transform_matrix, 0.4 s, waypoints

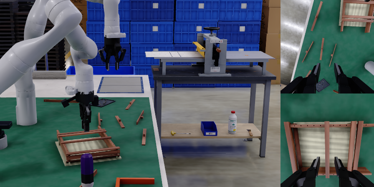R 393 -48 114, -1 0 -100, -30 95 0, 38. L 491 294 300, 0 0 -100, -94 -34 0, 36. Camera 585 -1731 669, 2 97 -24, 100 -2 0
right matrix: -0.955 -0.297 -0.006 0.393 -0.297 0.955 -0.004 -0.048 0.007 -0.002 -1.000 0.114; gripper: 0.038
left matrix: 0.345 -0.939 -0.004 0.491 -0.939 -0.345 0.002 0.294 -0.003 0.004 -1.000 0.300; gripper: 0.036

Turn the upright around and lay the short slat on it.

right matrix: -0.953 -0.303 0.001 0.393 -0.303 0.953 0.000 -0.047 -0.001 0.000 -1.000 0.111
left matrix: 0.707 -0.707 0.000 0.499 -0.707 -0.707 -0.001 0.306 0.001 0.001 -1.000 0.236
